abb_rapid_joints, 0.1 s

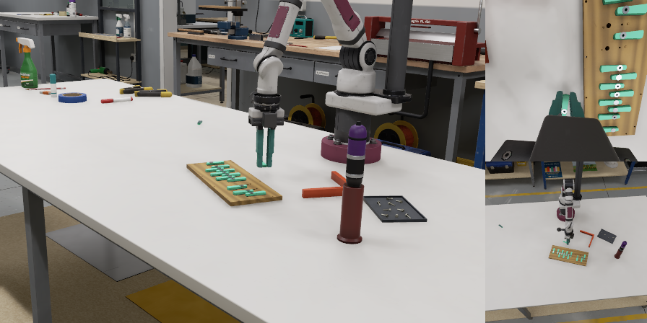R joints 2 33 122 -7 28 -71, 333 -12 798, 0 0 -100, 88 -47 0, 13. Camera 1346 1030 1213, -64 -71 -27, -75 66 2
MoveAbsJ [2.0,33.5,122.4,-7.3,27.8,-70.7], vmax, fine, tool0;
g_MoveTo 13.0;

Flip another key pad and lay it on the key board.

MoveAbsJ [0.0,32.1,118.3,-9.0,34.6,-83.1], vmax, fine, tool0;
g_MoveTo 9.1;
